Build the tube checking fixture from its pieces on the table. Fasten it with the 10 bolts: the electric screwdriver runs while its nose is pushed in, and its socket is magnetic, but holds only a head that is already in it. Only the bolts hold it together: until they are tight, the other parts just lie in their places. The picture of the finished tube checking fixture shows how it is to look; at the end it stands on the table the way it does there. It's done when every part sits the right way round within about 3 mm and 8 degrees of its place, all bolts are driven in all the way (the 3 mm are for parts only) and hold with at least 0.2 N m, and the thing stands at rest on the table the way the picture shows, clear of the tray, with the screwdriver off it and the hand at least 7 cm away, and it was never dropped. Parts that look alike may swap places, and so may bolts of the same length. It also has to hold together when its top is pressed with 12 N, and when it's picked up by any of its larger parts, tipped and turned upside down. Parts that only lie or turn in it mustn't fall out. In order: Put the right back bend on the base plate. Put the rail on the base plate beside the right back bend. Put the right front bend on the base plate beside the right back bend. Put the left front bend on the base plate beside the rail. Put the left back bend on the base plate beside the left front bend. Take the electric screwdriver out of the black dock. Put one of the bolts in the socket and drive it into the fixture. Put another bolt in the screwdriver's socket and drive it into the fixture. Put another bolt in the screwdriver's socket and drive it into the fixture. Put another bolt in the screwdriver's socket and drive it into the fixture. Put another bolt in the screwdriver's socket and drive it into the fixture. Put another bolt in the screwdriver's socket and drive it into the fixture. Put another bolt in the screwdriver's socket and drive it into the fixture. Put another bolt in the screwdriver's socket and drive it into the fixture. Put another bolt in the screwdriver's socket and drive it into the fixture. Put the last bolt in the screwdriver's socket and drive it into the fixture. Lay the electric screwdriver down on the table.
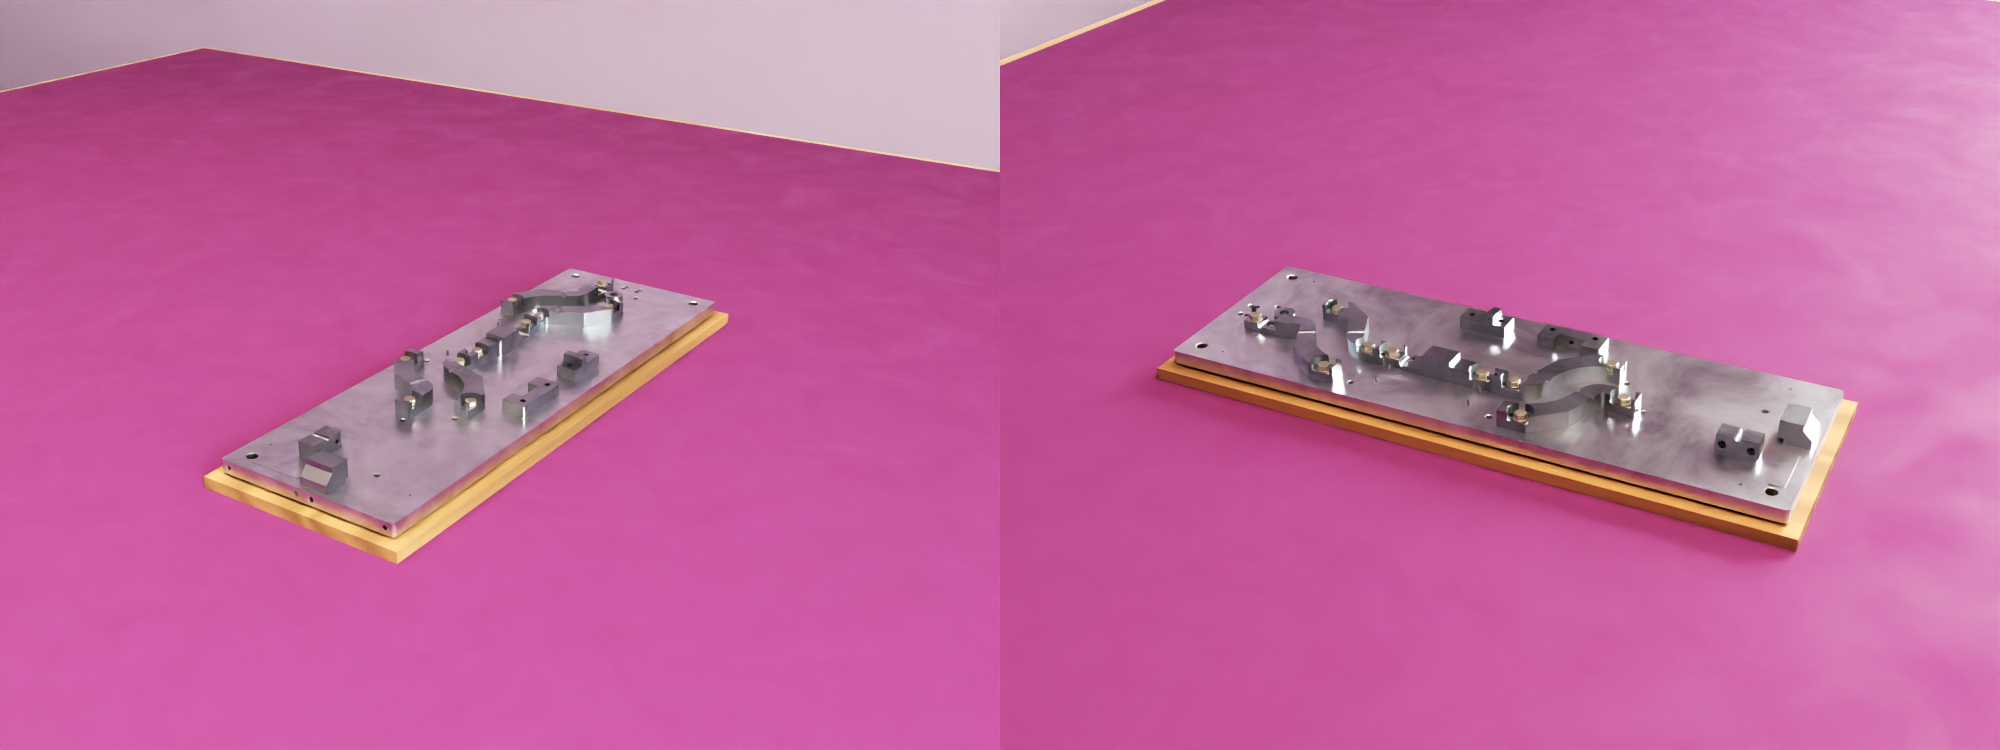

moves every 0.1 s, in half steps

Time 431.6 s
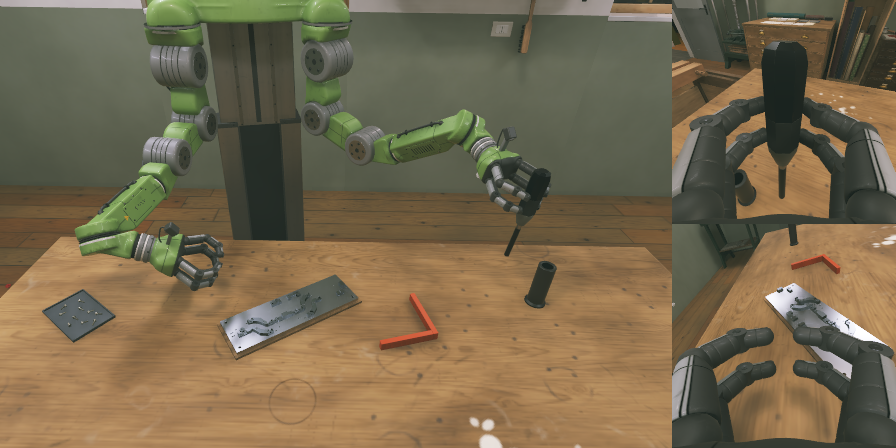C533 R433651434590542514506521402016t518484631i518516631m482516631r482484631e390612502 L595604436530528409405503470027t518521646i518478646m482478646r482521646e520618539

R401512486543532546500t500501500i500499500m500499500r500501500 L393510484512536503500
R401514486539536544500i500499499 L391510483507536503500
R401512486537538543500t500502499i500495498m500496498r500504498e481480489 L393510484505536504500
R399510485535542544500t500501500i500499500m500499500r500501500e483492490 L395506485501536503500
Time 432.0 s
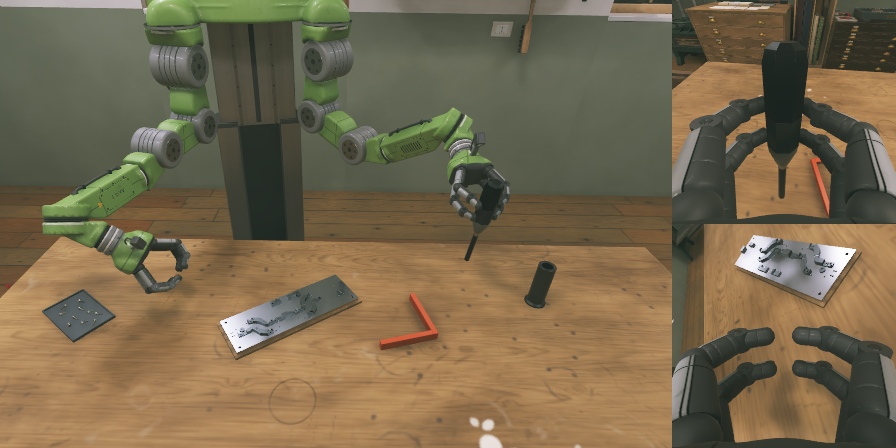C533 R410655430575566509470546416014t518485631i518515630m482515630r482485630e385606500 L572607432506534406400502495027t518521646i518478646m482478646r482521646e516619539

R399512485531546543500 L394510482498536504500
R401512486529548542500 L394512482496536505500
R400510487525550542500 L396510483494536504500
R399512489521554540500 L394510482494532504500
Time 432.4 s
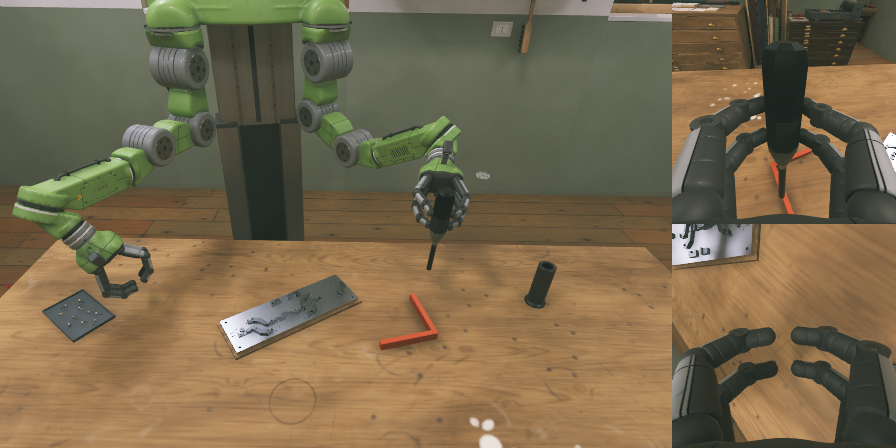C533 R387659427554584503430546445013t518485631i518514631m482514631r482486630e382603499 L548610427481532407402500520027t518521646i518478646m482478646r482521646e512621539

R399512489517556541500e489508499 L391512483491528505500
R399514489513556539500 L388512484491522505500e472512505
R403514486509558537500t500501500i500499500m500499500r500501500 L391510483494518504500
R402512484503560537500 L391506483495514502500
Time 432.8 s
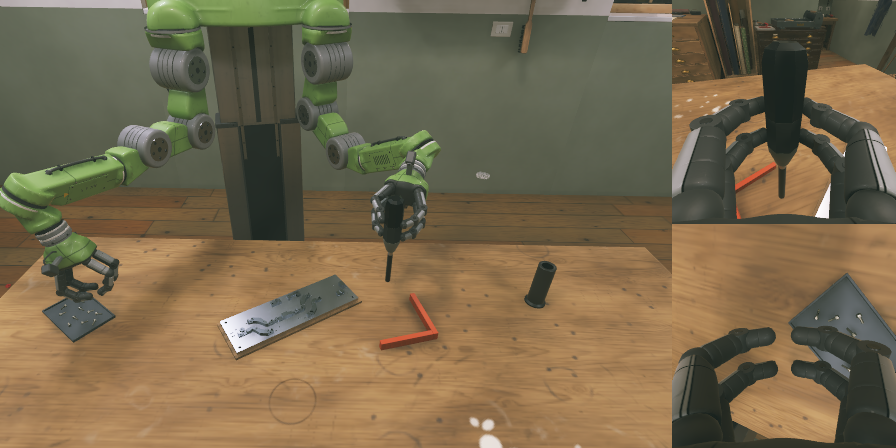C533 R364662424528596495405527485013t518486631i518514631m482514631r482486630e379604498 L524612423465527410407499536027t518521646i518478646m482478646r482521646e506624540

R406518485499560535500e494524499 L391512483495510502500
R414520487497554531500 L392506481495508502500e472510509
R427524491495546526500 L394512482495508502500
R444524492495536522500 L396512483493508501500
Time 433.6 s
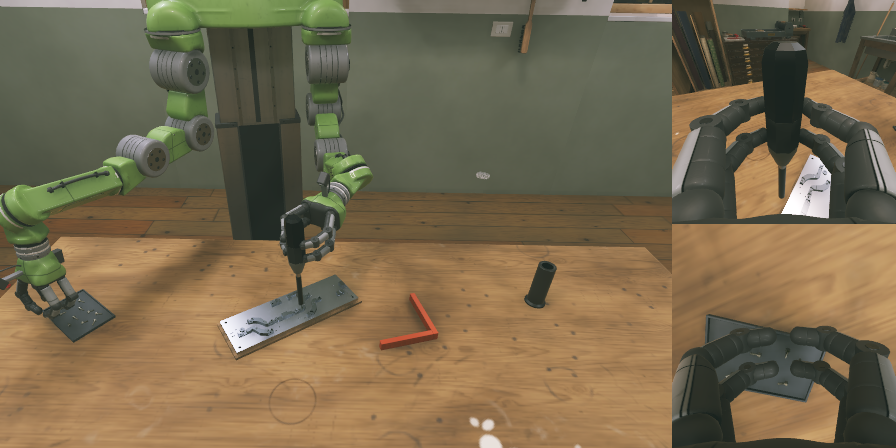C533 R339672421496599487407501536011t518486631i518513631m482513630r482487630e377610498 L477619413454520413412501547027t518521646i518478646m482478646r482521646e495628542

L399510485495508502500
L403508486495508502500
L416506490495506502500
L431510493495504502500
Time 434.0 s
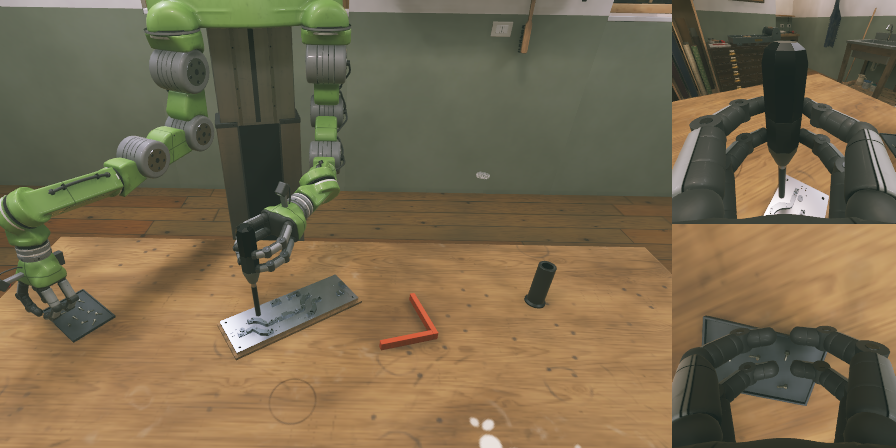C533 R339673421495599486407500536011t518486631i518513631m482513630r482487630e377611498 L456621409449516415414502552027t518521646i518478646m482478646r482521646e491629539

L452506494
L473502496497502501500
L491498500
hold
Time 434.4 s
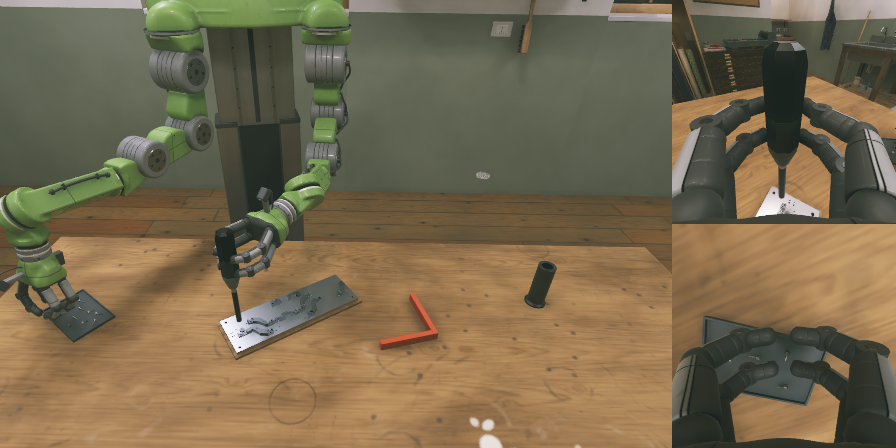C533 R339672421495599486407500536011t518486631i518513631m482513630r482487630e377611498 L449623408448514416415502553027t518521646i518478646m482478646r482521646e490629537

hold
L501496503
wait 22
Li499544474
Li499544474r499459477
Li499544474r499459477
Li499544474r499459477
Li499544474r499459477
Li499544474r499459477
Li499544474r499459477
Li499544474r499459477
Li499544474r499459477
Li499544474r499459477
Li499544474r499459477
Li499544474r499459477
Li499544474r499459477
Li499544474r499459477
R501498503 Li499544474r499459477
R500502504t500501500 Li499544474r499459477
R500508504500498500500i500499500m500499500r500501500 Li499544474r499459477
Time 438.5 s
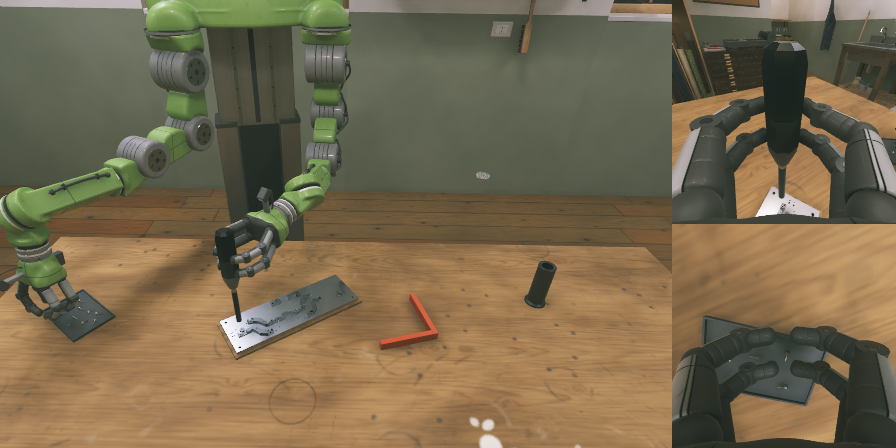C533 R339673421495599486407500536011t518486631i518513631m482513630r482487630e377611498 L449623408448514416415502553027t518521646i518478646m482478646r482521646e490629537

R499516506500496500500t500502498i500496498m500496498r500504498 Li499544474r499459477
R499518506500494500500t500501500i500499500m500499500r500501500 Li499544474r499459477
R499518506 Li499544474r499459477
R498514504497496501500 Li499544474r499459477
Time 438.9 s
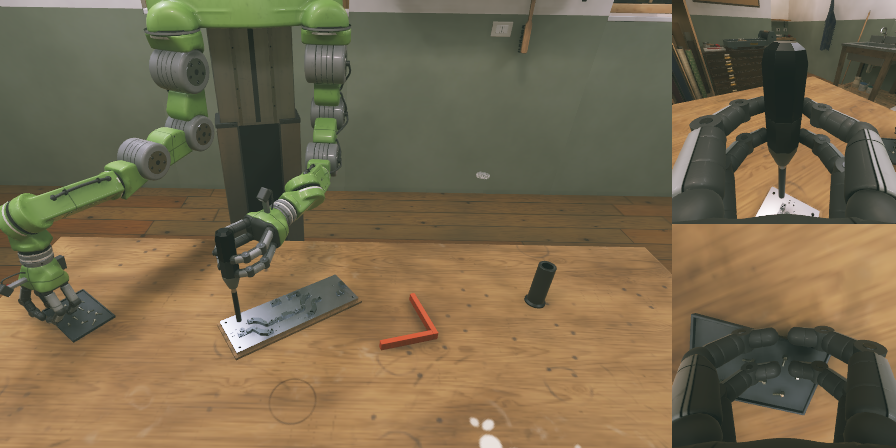C533 R338677422496599486405501532008t518488630i518512630m482512630r482488630e377613499 L449623408448514416415502553027t518521646i518478646m482478646r482521646e490629537

R500510504 Li499544474m499543475r499459477
R503504503500500500500 Li499544474m499543475r499459477
Lt501470485i499544474m499543474r499459476
Li499544474m499543474r499459476
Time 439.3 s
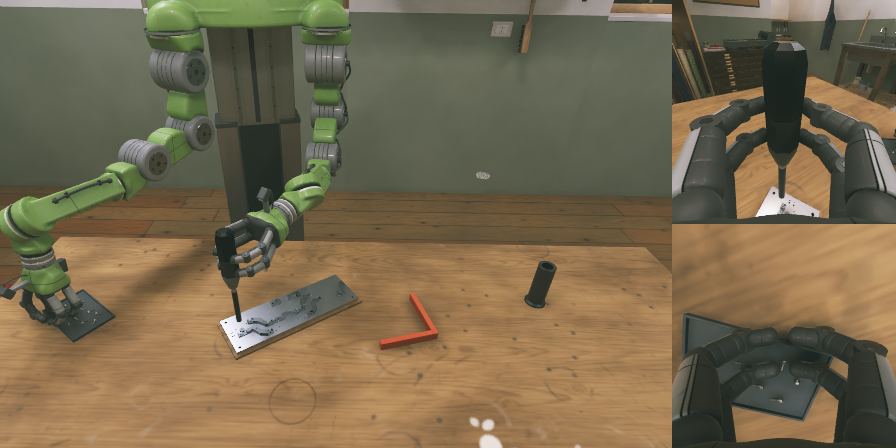C533 R338679422496599486405501532008t518488631i518512630m482512630r482488630e377614499 L449623408448514416415502553027t518521646i518478646m482478646r482521646e490629537

Rt500501500i500499500m500499500r500501500 Li499544474m499543475r499459477
Rt500505500i500495500m500495500r500505500 Li499544474m499543475r499459477
R501498503 Li499544474m499543475r499458477
Rt500505500i500495500m500495500 Li499544474m499543475
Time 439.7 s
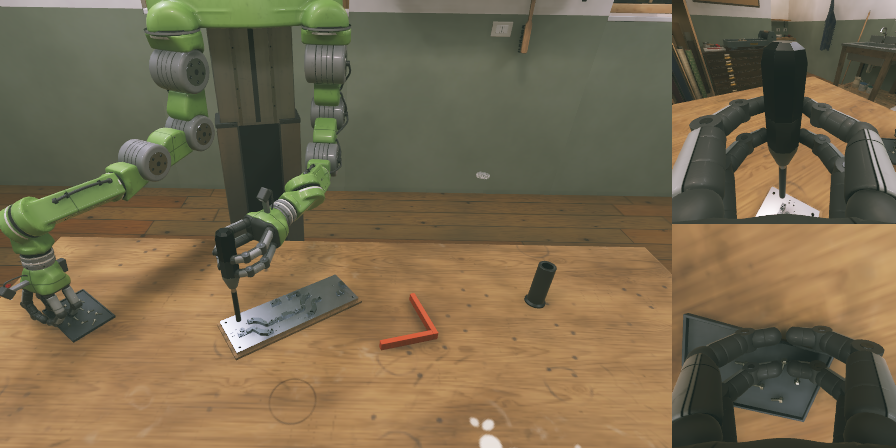C533 R338679422496599486405501532001t518492631i518509631m482509630r482491630e377614499 L449623408448514416415502553027t519521646i518478646m482478646r482521646e490629537

Rt500504500i500495500m500495500r500505500 Li499544474m499543475
Rt500500499i500498499m500498499r500502499 Li499544474m499543475
Rt500502497i500495496m500495497r500505497 Li499544474m499543475
Ri500495496 Li499544474
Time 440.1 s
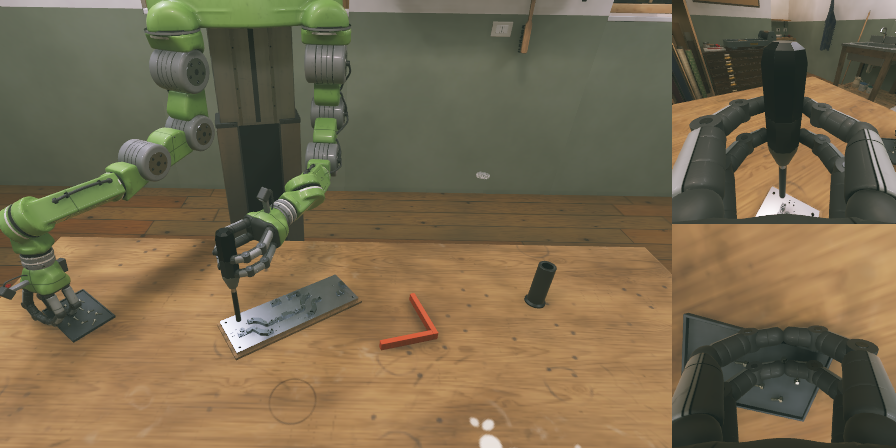C533 R338679422496599486405501532000t518493630i518506630m482507630r482493630e377614499 L449623408448514416415502553027t519521646i518478646m482478646r482521646e490629537

Rt500504498i500494497m500494497r500506497
R503496503t500504498i500494497m500494496r500507496
R503494503i500494497m500493496
R501490503t500504497i500493496m500492495r500508495
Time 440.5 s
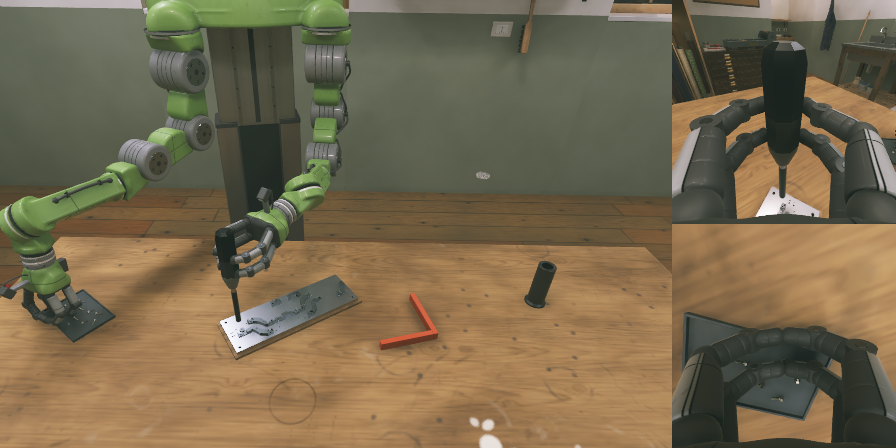C533 R338678422496599486405501532000t518494630i518505630m482507630r482493630e377614499 L449623408448514416415502553027t519521646i518478646m482478646r482521646e490629537

R502486501t500505497i500492495r500509494
R502486501
R501488503m500491495r500509495
R501492503 Lr500458476
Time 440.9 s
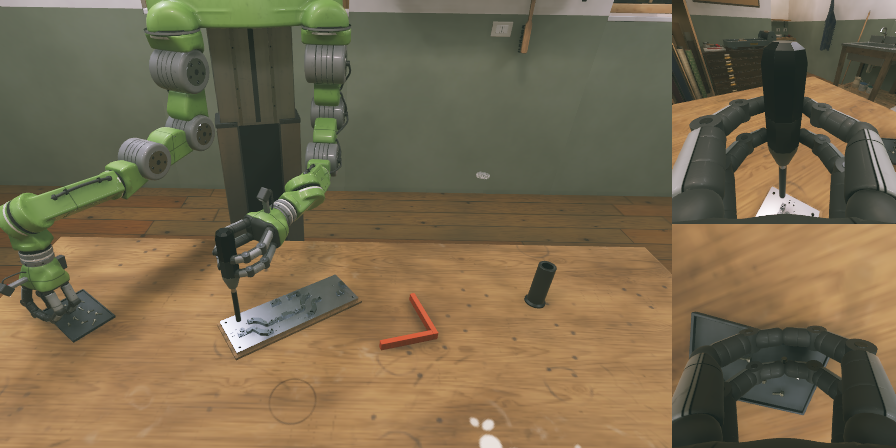C533 R339676422496599486405501532000t518494629i518505629m482507630r482493630e377613499 L449623408448514416415502553027t519521646i518478646m482478646r482521646e490629537

hold
R501496503
hold
hold
hold
hold
hold
hold
hold
hold
hold
Lt500471485
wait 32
R501496503
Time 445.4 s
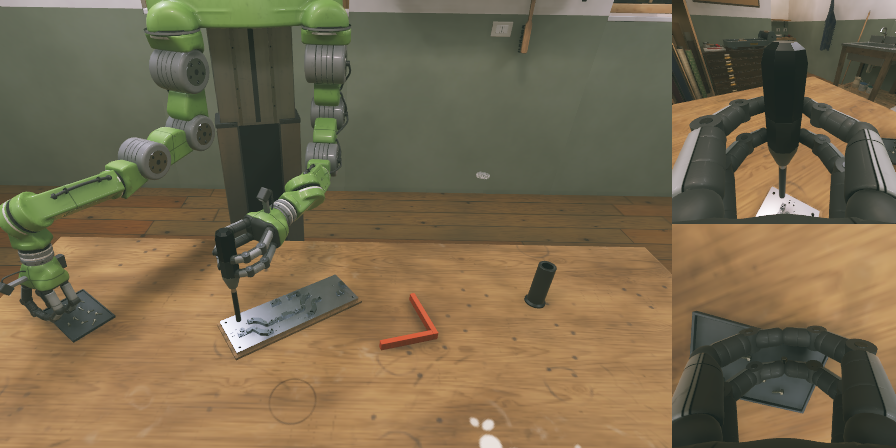C533 R338676422496599486405501532000t518494629i518505629m482507630r482493630e377613499 L449623408448514416415502553027t519521646i518478646m482478646r482521646e490629537

R501490503
R504484502500498500500
R508480502500494500500
R516478503500490500500
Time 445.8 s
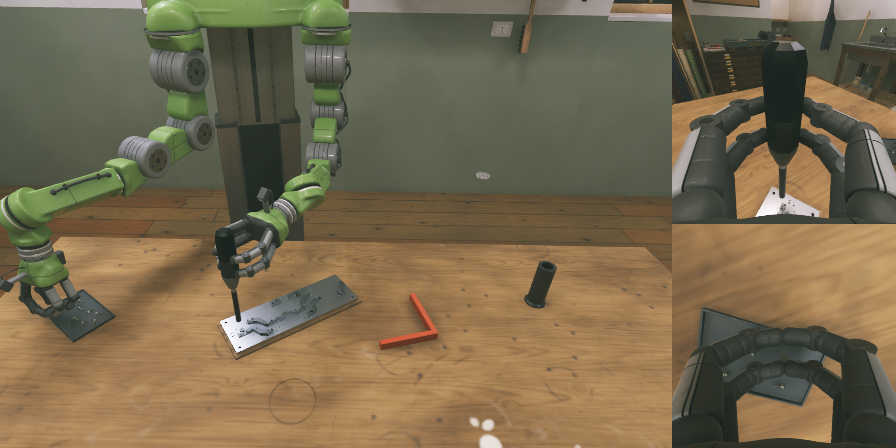C533 R339673422496599486404500529000t518494629i518505629m482507630r482493630e377612499 L449623408448514416415502553027t519521646i518478646m482478646r482521646e490629537

R524478505502486501500
R532482506502480501500
R539482507502474501500
R546486506503470499500 Li501544474r501458476
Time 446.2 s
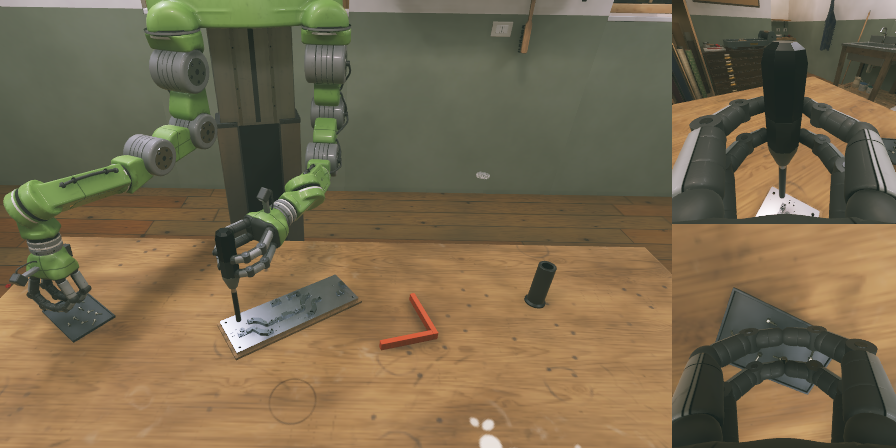C533 R347669422498599487401499513000t518494630i518505629m482507630r482493630e380611501 L449623408448514416415502553027t519521646i518478646m482478646r482521646e490629537

R553494504503468499500 Li501544474r501458476
R557498506504464500500 Li501544474r501458476
R556498508502464501500 Li501544474r501458476
R556496508502464501500 Li501544474r501458476
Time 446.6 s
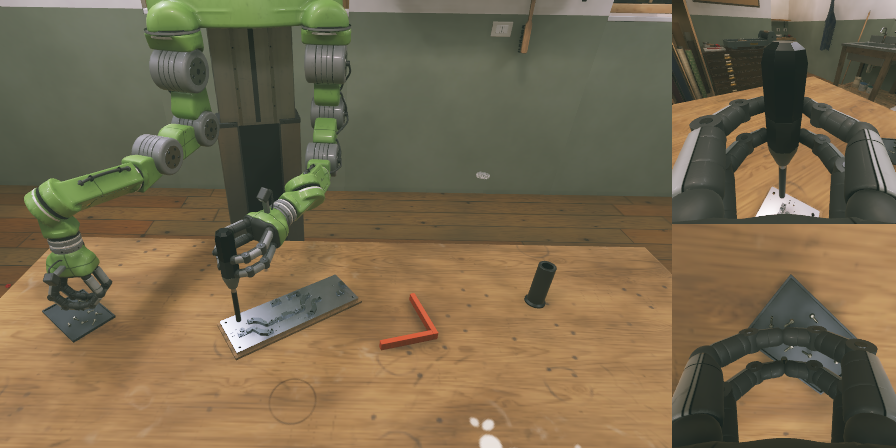C533 R359669423500599488401499486000t518494630i518505629m482507630r482493630e384611503 L449623408448514416415502553027t519521646i518478646m482478646r482521646e490629537

R557496511503464499500 Lt499470486i501544474r501458476
R558496509503464499500 Li501544474m501543475r501458476
R558498507503464499500 Li501544474m501543475r501458476
R557498506501464498500 Lt500470485i501544474m501543475r501458476
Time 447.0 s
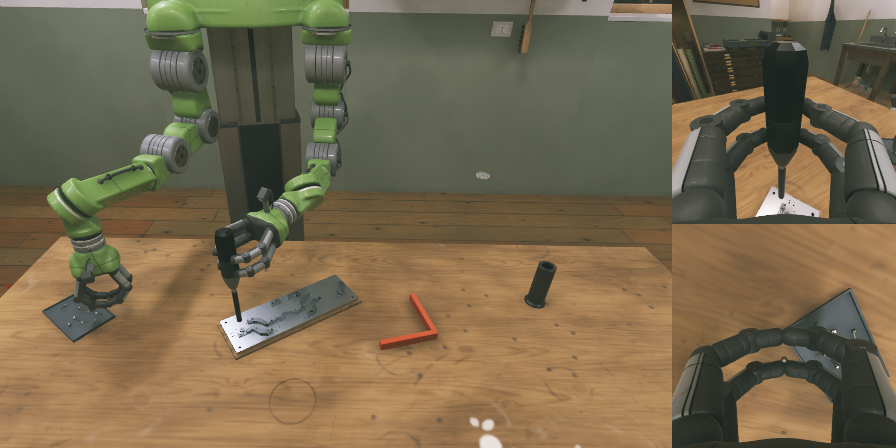C533 R371669424503599490408499460000t518494630i518505629m482507630r482493630e388612505 L449623408448514416415502553027t518521646i518478646m482478646r482521646e490629537

R557496506501462498500 Li501544474m501543475r501458476
R556498508501462498500 Lm501543475r501458476
R555496505501464498500e514510502 Lm501543475r501458476
R554498507501466498500 Lm501543475r501458476
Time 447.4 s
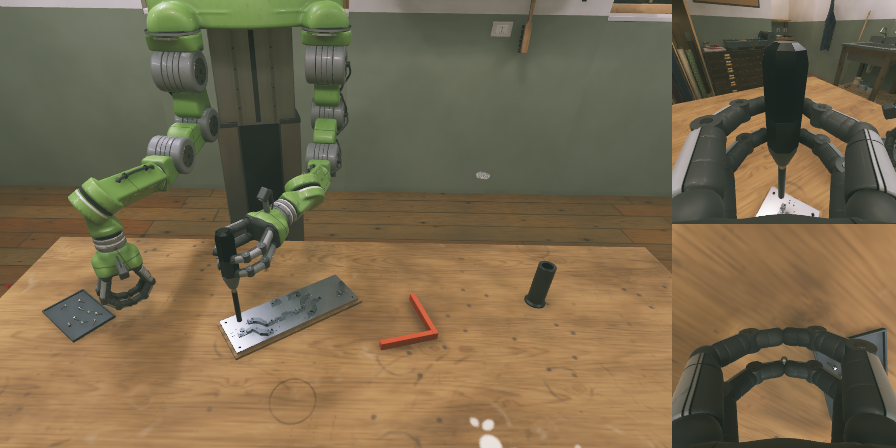C533 R383668424506599492423500436000t518494630i518505629m482507630r482493630e391613507 L449623408448514416415502553027t518521646i518478646m482478646r482521646e490630537

R554500507501466498500 Lr501458476
R553504504499466497500
R546512506499470497500
R537516506500476500500
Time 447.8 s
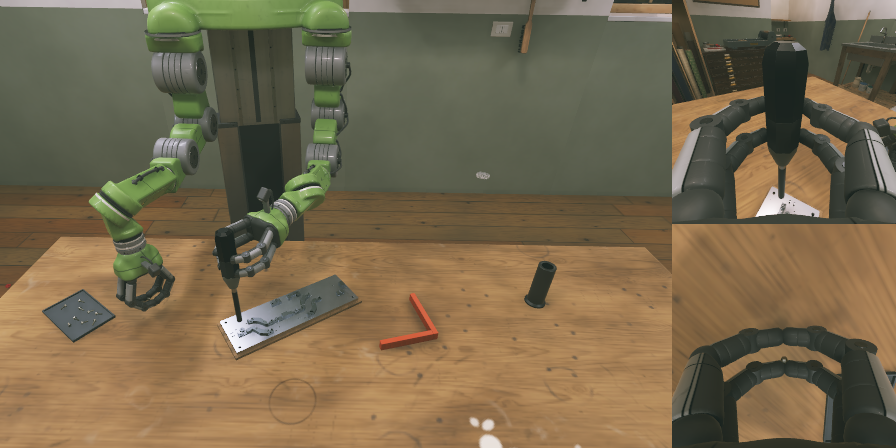C533 R394670425509599494441500420000t518494630i518505629m482507630r482493630e394615507 L449623408448514416415502553027t518521646i518478646m482478646r482521646e490630537

R529520504500482500500
R521524503499486497500
R514526502499490497500
R507524503
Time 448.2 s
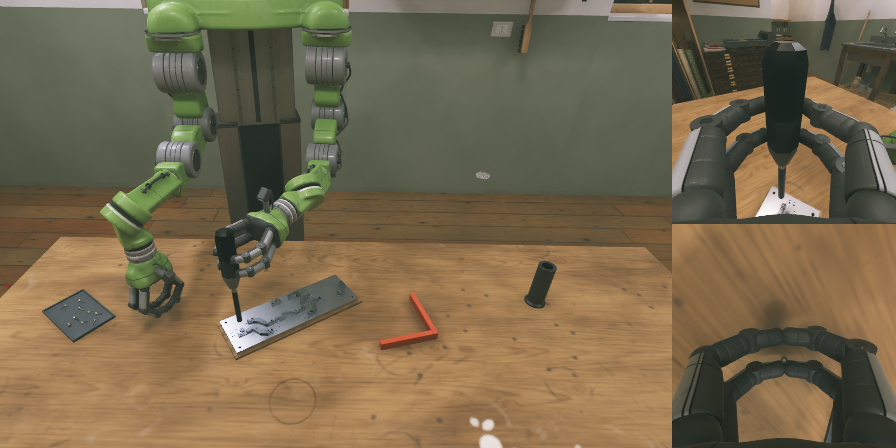C533 R399676425510599495448501414000t518494630i518505629m482507630r482493630e395617508 L449623408448514416415502553027t518521646i518478646m482478646r482521646e490630537

R503518503
R501514503
R499508502
R499504502
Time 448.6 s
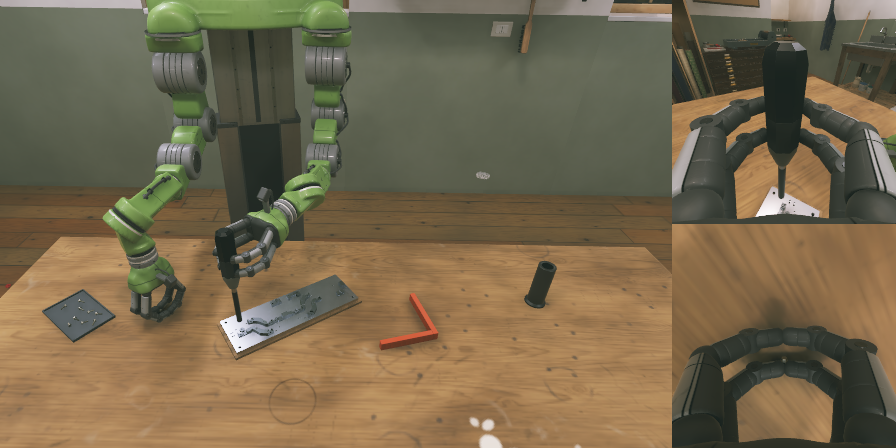C533 R398679425510599495448501414000t518494630i518505629m482507630r482493630e395619508 L449623408448514416415502553027t518521646i518478646m482478646r482521646e490630537

hold
Rt500504498i500494496m500492495r500508495 Lt501470485
Rt500500499i500499498m500498497r500503497
Rt500495500i500505500m500504499r500496499
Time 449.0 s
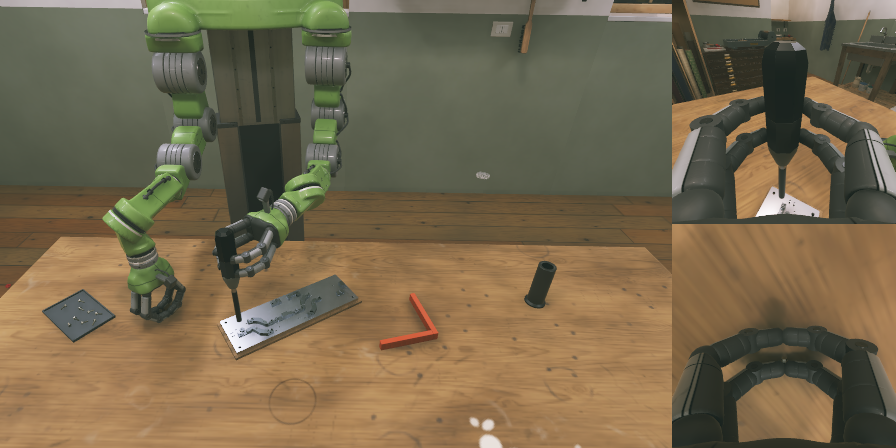C533 R398679425510599495448501414000t518493630i518506629m482507630r482493630e395619508 L449623408448514416415502553027t518521646i518478646m482478646r482521646e490630537

Rt500493501i500508501m500507500r500493500
Rm500507501r500492501 Lt500470485
Rr500495501
Rm500502501
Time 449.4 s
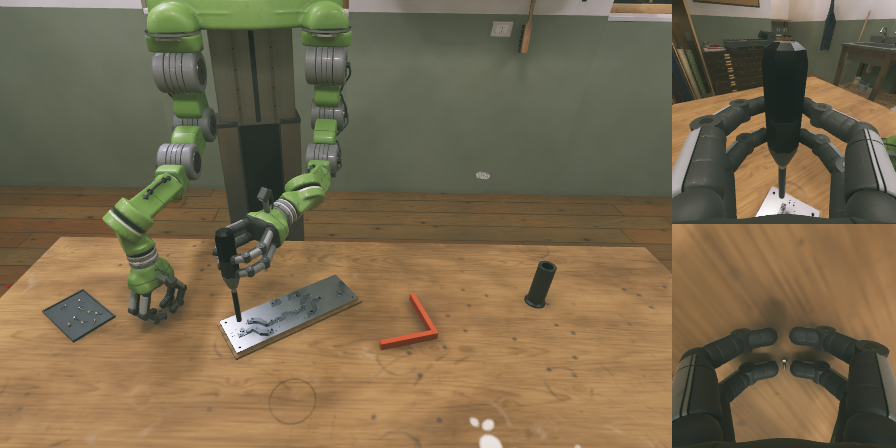C533 R398679425510599495448501414010t518487631i518513630m482514630r482486630e395619508 L449623408448514416415502553027t518521646i518478646m482478646r482521646e490630537

hold
hold
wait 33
R501496503t500499500i500501500
R498494504501500503500
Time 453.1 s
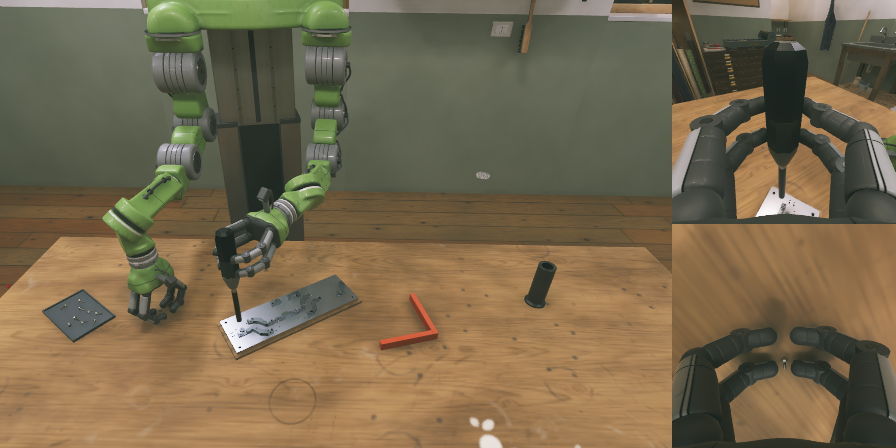C533 R398679425510599494448501414011t518487631i518513630m482514631r482486630e395619508 L449623408448514416415502553027t518521646i518478646m482478646r482521646e490630537

R490492508504500506500
R478492514506500511500t500501500i500499500 Lm500542475
R474494519509498515500t500501500i500499500
R473498521510498516500m500499500
